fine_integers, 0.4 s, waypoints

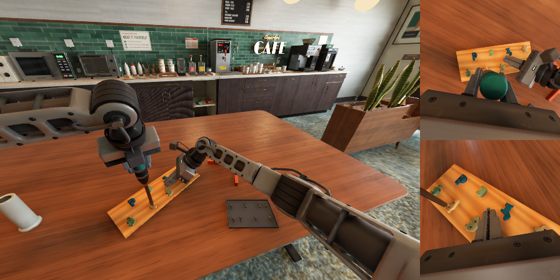R 551 70 23, 1 72 -69, 100 0 1, 2. L 462 117 184, 39 13 -91, 35 -94 1, 33. Base. Head -10 31. Camera 127 -16 445, 85 -15 -51, -18 -98 0
55063,6958,2274,-17441,-17501,-7541,242,46235,11689,18450,-29629,-5321,-6457,3259,0,0,0,-1807,5329

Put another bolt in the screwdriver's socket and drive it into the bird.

55096,6574,1093,-17664,-17569,-7293,486,46356,11676,17908,-29629,-5330,-6428,2253,7,6,3,-1811,5330
